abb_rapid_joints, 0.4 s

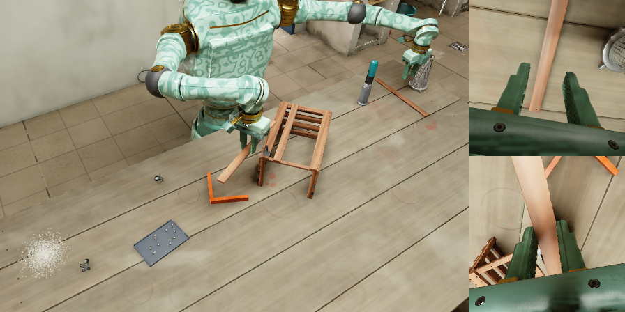R joints 111 39 -86 79 -129 124 62, 591 -252 233, 0 0 -100, -90 -43 0, 23. L joints 84 71 -65 53 -136 113 120, 490 647 120, 0 0 -100, 8 100 0, 38. Torso joints 232. Base. Camera 1259 -725 1038, -59 37 -72, 53 85 1
T_ROB_R: MoveAbsJ [111.2,38.8,-86.5,78.8,-128.6,124.3,61.7], vmax, fine, tool0;
T_ROB_R: g_MoveTo 22.6;
T_ROB_L: MoveAbsJ [84.5,70.7,-65.1,53.5,-136.3,113.0,119.9], vmax, fine, tool0;
T_ROB_L: g_MoveTo 37.7;
Set_torso [231.9];
Set_base [0.0,0.0,0.0];

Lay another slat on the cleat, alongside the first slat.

T_ROB_R: MoveAbsJ [109.1,26.4,-85.1,76.5,-128.4,122.4,67.1], vmax, fine, tool0;
T_ROB_R: g_MoveTo 0.0;
T_ROB_L: MoveAbsJ [84.5,70.7,-65.1,53.3,-136.3,113.0,119.8], vmax, fine, tool0;
Set_base [-0.1,0.1,0.0];
